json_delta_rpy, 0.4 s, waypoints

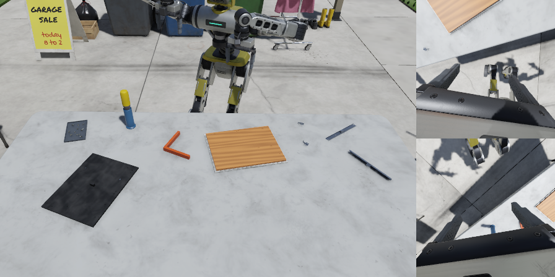R 381 -136 369, 0 0 -100, 12 99 0, 110. L 413 239 282, 0 0 -100, -12 -99 0, 110. Base. Camera 1686 614 978, -69 -29 -66, -39 92 0

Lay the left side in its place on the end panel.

{"right": {"position": {"x": 5.0, "y": 17.1, "z": -0.4}, "rotation": {"roll": 0.0, "pitch": 0.0, "yaw": 2.1}}, "left": {"position": {"x": -9.8, "y": 17.6, "z": -0.2}, "rotation": {"roll": 0.0, "pitch": 0.0, "yaw": 2.3}}, "base": {"forward": -34.7, "left": 2.9, "turn_left": -8.5}}
